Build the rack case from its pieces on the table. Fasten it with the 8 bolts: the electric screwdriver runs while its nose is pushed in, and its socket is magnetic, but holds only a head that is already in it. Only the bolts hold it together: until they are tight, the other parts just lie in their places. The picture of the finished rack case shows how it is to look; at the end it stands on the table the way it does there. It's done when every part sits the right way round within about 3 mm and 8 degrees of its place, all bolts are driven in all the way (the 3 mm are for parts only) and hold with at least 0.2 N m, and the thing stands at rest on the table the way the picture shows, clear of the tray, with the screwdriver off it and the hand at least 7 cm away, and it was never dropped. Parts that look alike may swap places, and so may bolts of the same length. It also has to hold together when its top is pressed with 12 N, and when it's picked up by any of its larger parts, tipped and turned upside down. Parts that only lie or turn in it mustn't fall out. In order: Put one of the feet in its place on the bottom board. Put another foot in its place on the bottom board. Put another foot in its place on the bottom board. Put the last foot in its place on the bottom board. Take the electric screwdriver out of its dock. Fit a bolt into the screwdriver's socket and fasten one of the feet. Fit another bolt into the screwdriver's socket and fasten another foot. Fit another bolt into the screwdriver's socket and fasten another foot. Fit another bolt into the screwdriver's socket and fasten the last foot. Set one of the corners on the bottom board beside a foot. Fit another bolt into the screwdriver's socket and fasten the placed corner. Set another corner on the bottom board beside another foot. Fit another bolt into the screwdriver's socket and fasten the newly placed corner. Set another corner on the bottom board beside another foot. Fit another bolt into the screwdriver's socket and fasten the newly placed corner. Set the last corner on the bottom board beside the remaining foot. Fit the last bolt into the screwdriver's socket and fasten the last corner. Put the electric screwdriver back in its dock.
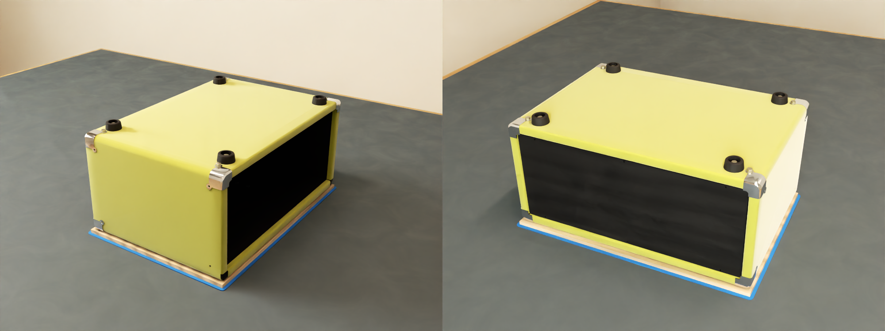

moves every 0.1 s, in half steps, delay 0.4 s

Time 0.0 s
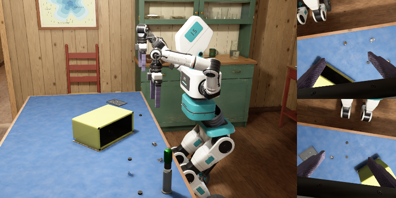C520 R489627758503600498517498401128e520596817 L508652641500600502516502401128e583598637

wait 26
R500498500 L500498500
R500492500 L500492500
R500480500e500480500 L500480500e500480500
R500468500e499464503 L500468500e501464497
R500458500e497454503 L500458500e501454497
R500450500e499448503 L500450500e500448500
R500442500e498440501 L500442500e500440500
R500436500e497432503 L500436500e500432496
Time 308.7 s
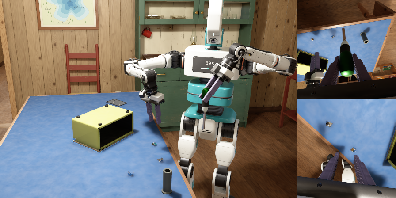C520 R511673622510599512432498573044e477612685 L560625579447584493514501401038e667588607

R497564438501544497500
R497556453501536497500
R498542470499526498500
R500528485497516499500
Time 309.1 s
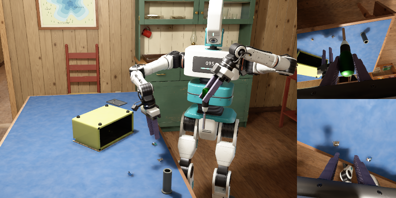C520 R511686604516598508462498593044e487618674 L560625579447584493514501401038e667588607

R501514493
hold
hold
hold
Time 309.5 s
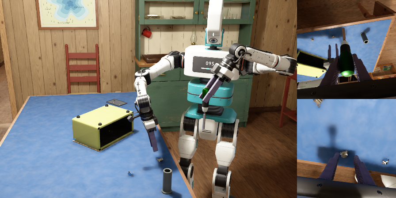C520 R510695596519598506482498598044e493622669 L560625579447584493514501401038e667588607

hold
hold
hold
hold
hold
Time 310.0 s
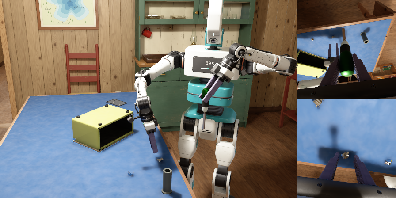C520 R510696596519598505482499598044e493623669 L560625579447584493514501401038e667588607

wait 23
R500502500500498500497
R504506500498492501500
R511514500496484500507
R515524500492474501500
R518530501489466500500
R518530501489464500500
R516528502490466502500
R513520501492474501500
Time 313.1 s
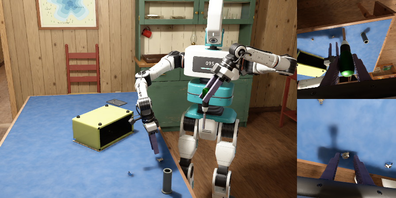C520 R512699596518598504470502596041e494624669 L560625579447584493514501401038e667588607

R509512500496486500500
hold
hold
R500498500500500500500
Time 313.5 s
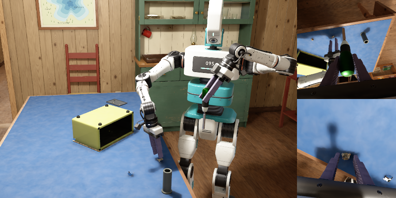C520 R516705597517599501448508585041e494628670 L560625579447584493514501401038e667588607

hold
hold
R500500500
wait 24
R500502500
R500506500
R503510501500498500500
R504514500
R504518500501498502500
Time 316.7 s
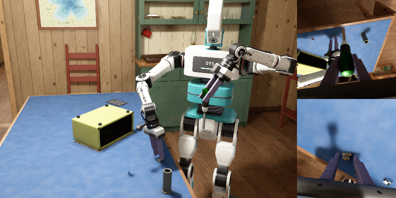C520 R516706597517599501446508584041e494628670 L560625579447584493514501401038e667588607

R503518501
R503514501
R502510499
R502506499
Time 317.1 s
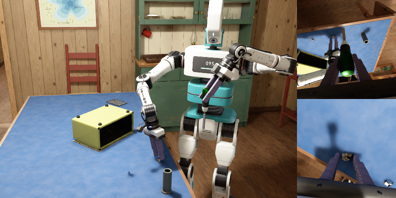C520 R517708597517599501445508583041e496629669 L560625579447584493514501401038e667588607

hold
hold
R500500500500500500495
hold
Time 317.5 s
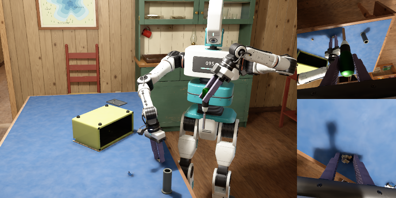C520 R517711597516599502445508583041e497631669 L560625579447584493514501401038e667588607

hold
R500500500500500500495
hold
R500500500500500500495
hold
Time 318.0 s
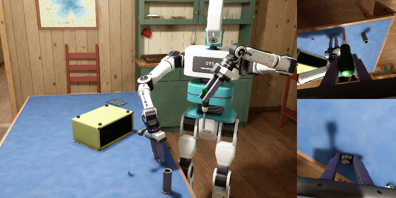C520 R518711597516599502445508583036e497631669 L560625579447584493514501401038e667588607

R500498500500500500495
hold
hold
hold
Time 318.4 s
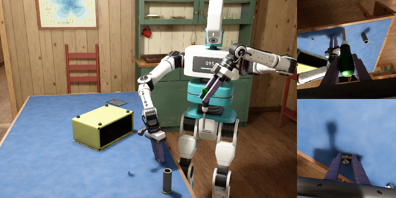C520 R518711597516599502445508583030e497631669 L560625579447584493514501401038e667588607

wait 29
R501494502
R501486502
R500468500
R499452498e485472500
R500434500
R499418503
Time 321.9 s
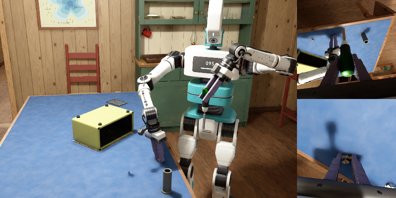C520 R518710597516599502445508583030e496630669 L560625579447584493514501401038e667588607

R499408503
R501404502502500499505
R503400501
R502402499e496450495
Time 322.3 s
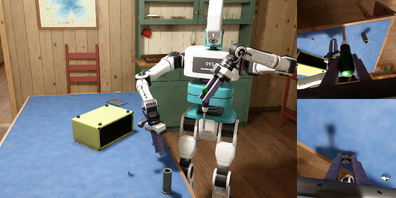C520 R517696597516599501445508583030e492623670 L560625579447584493514501401038e667588607

R500410500
R501422502
R502442499
R502462499
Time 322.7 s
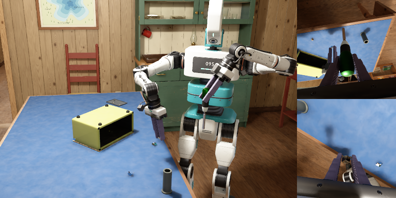C520 R518674597516599501445508583030e490613670 L560625579447584493514501401038e667589607

R500482500
hold
R500500500
hold
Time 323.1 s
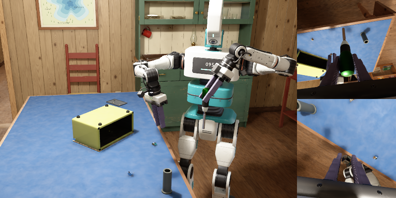C520 R518661597516599502445507583030e490607669 L560625579447584493514501401038e667589607

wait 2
R497500503 L496498502 B500500494
R489500509500502500500 L487498506500502500500 B500500484
R474500520500506500500 L470498511500506500500 B500500472
R463500529499510498500 L455498517500510500500 B500500460
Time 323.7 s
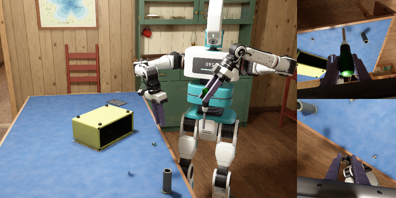C520 R518660597516599502445507583030e491607669 L560625579447584493514501401038e667589607

R460500535499510498500 L452498521500510500500 B500500450
R466500537500510500500 L457498521498510501500 B500500441
R471500534502508499500 L463498520498508501500 B500500434
R477498532502506499500 L471498519500506500500 B500500429
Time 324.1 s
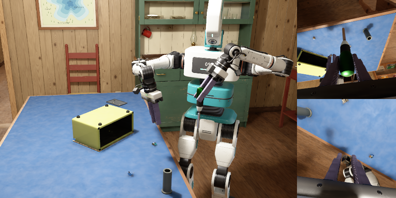C520 R507660605516599500453507588030e483608683 L547625584446584498505501400038e653589602

R482500525500506500500 L477498518500506500500 B500500426
R490500517500504500500 L485498515 B500500425
R496498511 L492496508 B500500426
L500496500 B500500429
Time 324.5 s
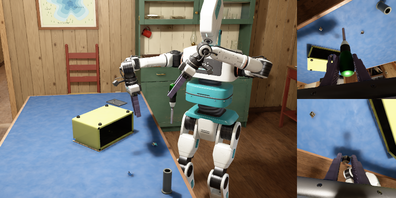C520 R482660634516599496477508597030e475609716 L515625603448584512479501402038e621589597

R504500494 L506498493 B500500434
R506500484501498502500 L512498486500498500500 B500500440
R507500475501494502500 L515498480500496500500e520494487 B500500449
R509498466500492500500 L519498472501494502500 B500500460
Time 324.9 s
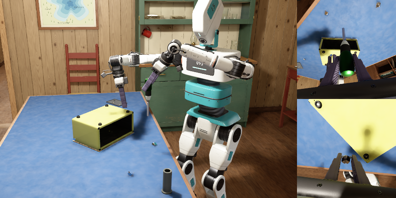C520 R465660667515599492502508600030e479609748 L490625629452584525455501410038e592589598

R510500458500492500500 L524498464501492502500 B500500471
R510500452500492500500 L526498458500490500500 B500500483
R508498448501490502500 L527496456500490500500
R510498452501490502500 L526498458500490500500
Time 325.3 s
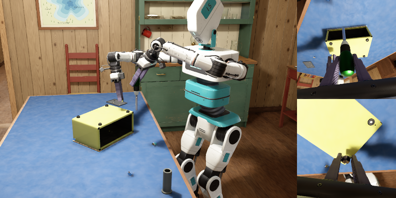C520 R459660688513599490516508598030e485608763 L478625647456584531442501418038e577588598

R508500464501494502500 L521500467
R505500481 L511498484502496499500
R501500493497498499500
L501498502
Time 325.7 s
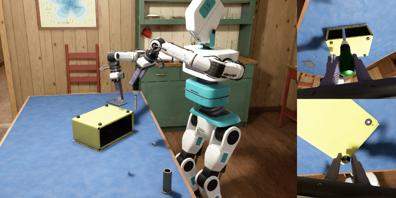C520 R460660684513599491514507599030e487608755 L480624643455584530445500416038e581589593

L502498499
hold
hold
hold
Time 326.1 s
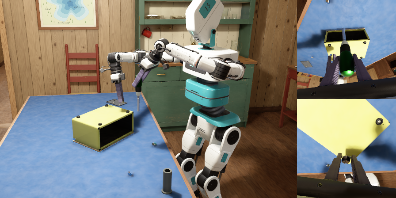C520 R461660680514599491511508599030e487608753 L482625640454584529447501415038e582590592

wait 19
R500500500499500503500
R498502501497498508500
R495506504494494516500
R489508509489492529500
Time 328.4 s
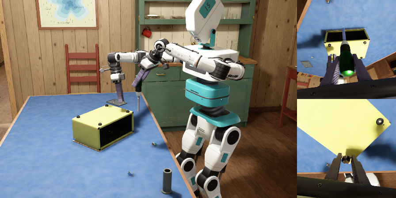C520 R461660680514599491511508599030e487608753 L483625640454584529447501415038e582590592

R485510511485490541500
R483512512483486551500
R482512510482484558500
R482508510483484562500
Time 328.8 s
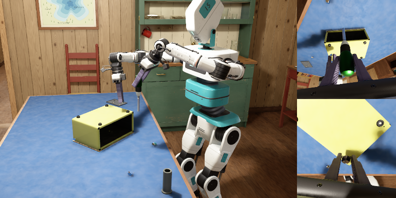C520 R461661680505599487507512599030e486609761 L483625639454584529447501415038e582590592

R485506511488484564500
R485504511491486565500
R485502511492488567500
R485502511494492566500
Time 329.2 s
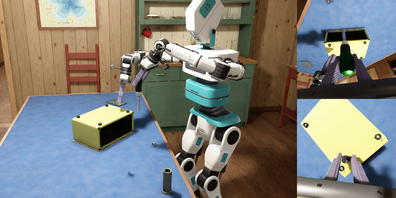C520 R457664683467590473489525596030e488613779 L483625640454584530447501415038e582590592

R487500510496494567500
R488502507499496564500
R492506506499498559500e508548488
R493514505499500548500
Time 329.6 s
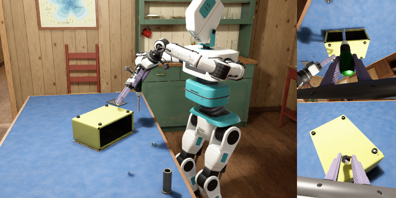C520 R455666686431562463468520593030e492620788 L483625640454584529447501415038e582590592

R497520503500502535500
R501522502500502520500
R501522502
R500516500
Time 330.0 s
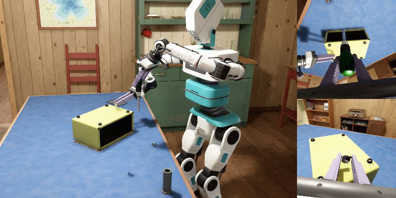C520 R453669688412526460460505591030e494631787 L483625640454584529447501415038e582590592

R498510501
hold
R500502500501500502516
hold
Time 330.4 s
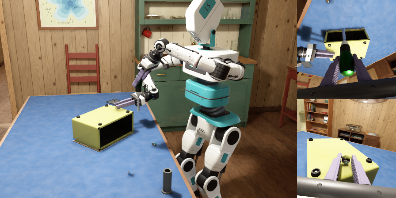C520 R452674688409515461460500592030e495635785 L483624640454584529447501415038e582590592

hold
hold
hold
hold
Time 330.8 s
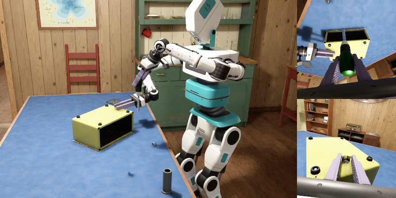C520 R452675688409514461460499592030e495636784 L483625640454584529447501415038e582590592

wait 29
R500498500
R500492500
R500486500
R500478500502500495500
R497472499506500489495
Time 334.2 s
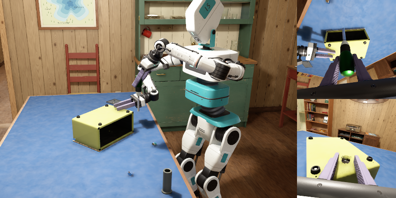C520 R452675688409514461460499592046e495636784 L483625640454584529447501415038e582590592

R495474498510500478500
R493482499516500467500
R493494499524498455500
R497502497529498446500e481432486
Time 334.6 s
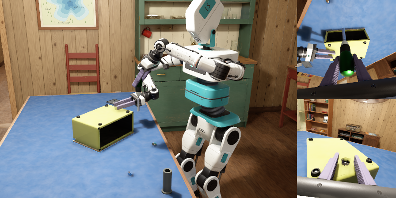C520 R452671688410517461460499592046e494632785 L482625640454584529447501415038e582590592

R499506498529498442500
R502508499530498439500
R503508501530498439500
R504504500530498439500
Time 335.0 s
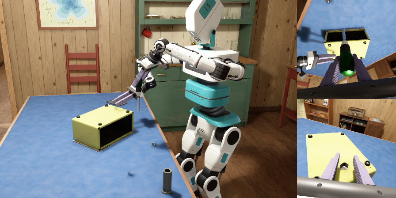C520 R451668688419547465459497591041e491620785 L483624640454584529447501415038e582590592

R507500501528498440500
R509496500527498441500
R507496501524498446500
R504496500521498454500
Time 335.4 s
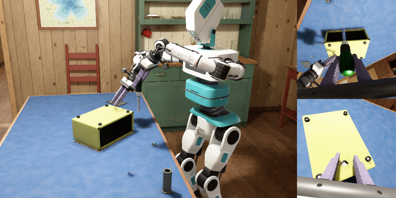C520 R450668688449584480456495590041e487610775 L483625640454584529447501415038e582590592

R503496501515498465500
R501496502510498478500
R499498503506500489500
hold
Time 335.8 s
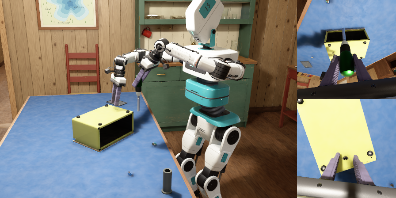C520 R451667687489599498453497588041e487606754 L483625640454584529447501415038e582590592

hold
R498500501
hold
hold
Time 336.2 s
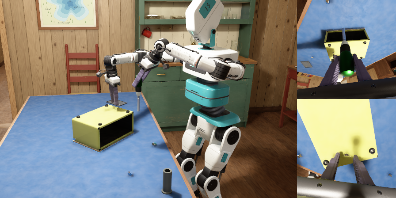C520 R451666687505600505451499587041e488606745 L483625640454584529447501415038e582590592

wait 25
R500502500500498500500
R500506500500494500500
R503512501500490500500
R503516501501488502500
R503520501499488503500
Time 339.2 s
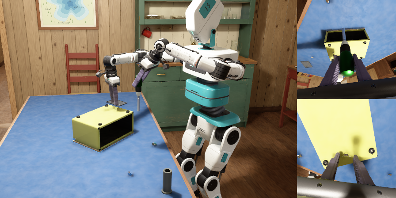C520 R451666687505600505451498587041e488606746 L483625640454584529447501415038e582590592

R503520501498488501500
R501518502500492500500
R501514502
R502510499500498500500
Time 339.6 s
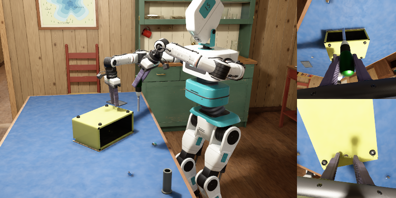C520 R451669687503600505445498583041e488608747 L483625640454584529447501415038e582590592

R500506500
hold
hold
R500500500500500500495
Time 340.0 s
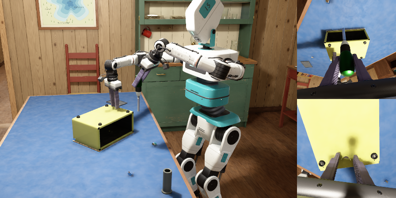C520 R452672688503600505441498581041e488609747 L483625640454584529447501415038e582590592

hold
hold
R503500501500500500495
hold
R500500500500500500495
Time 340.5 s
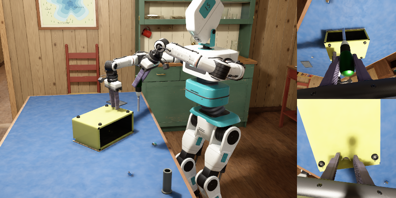C520 R452673688503600505440498580040e488610747 L483625640454584529447501415038e582590592

hold
R500500500500500500495
hold
hold
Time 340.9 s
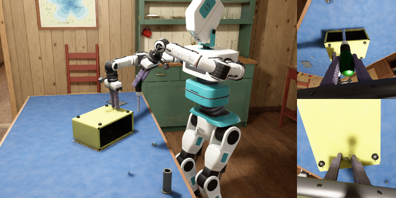C520 R452673688503600505440498580031e488610747 L483625640454584529447501415038e582590592

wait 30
R500496500
R500490500
R500478500
R500464500
R500456500
R502454499e500472496
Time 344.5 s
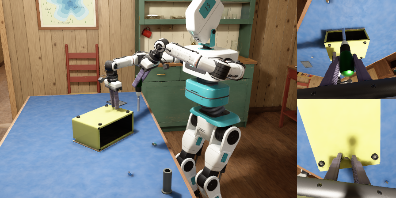C520 R452672688503600505440498580030e488609747 L482625640454584529447501415038e582590592

R500460500
R500472500
R500486500
hold
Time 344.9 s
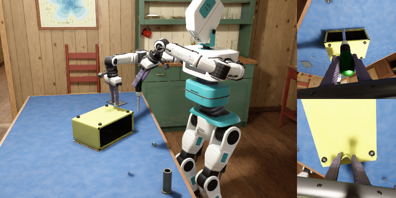C520 R452663688503600505440498580030e488605747 L482624640454584529447501415038e583589592

hold
hold
hold
hold
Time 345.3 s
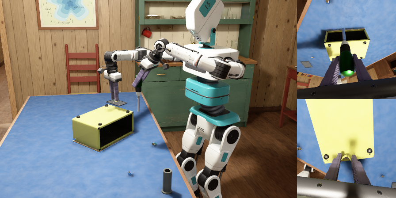C520 R452659688503600505440498580030e488602746 L482625639454584529447501415038e583589591

R500500504500502500500 L499498503 B500500494
R497500519500504500500 L491498515500504500500 B500500480
R493500544500508500500 L478498536500508500500 B500500463
R492500567499512498500 L471498554500512500500 B500500449
R495500570499512498500 L473498559498512501500 B500500440
R502500556499510498500 L481498547498508501500 B500500435
